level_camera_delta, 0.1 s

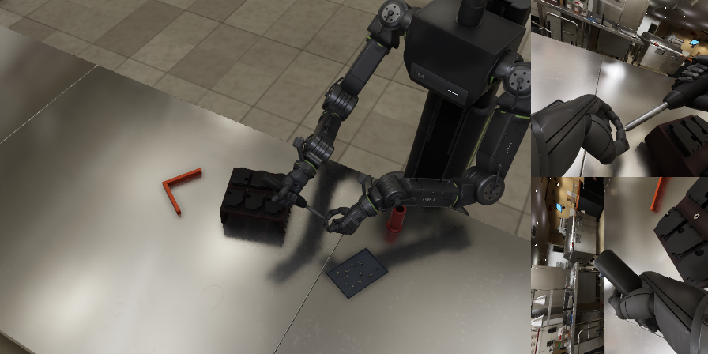R 39 1106 843, -13 -17 -98, -75 66 -2, 0, tips 29 54 86, 16 30 60, 5 28 60, -8 25 57, -18 24 55. L 162 1222 873, -76 53 38, 33 -19 92, 0, tips 15 -33 90, 16 -44 91, 5 -36 57, -8 -35 50, -18 -34 45. Base. Camera 1326, 0 76 65, 100 0 0

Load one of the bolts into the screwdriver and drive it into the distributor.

R500500500500500500500t498509494i500507485m500509487r499511484l498510483 L501501500500500500501t500498499i500502499m500500500r499500500l500500499 B500500500
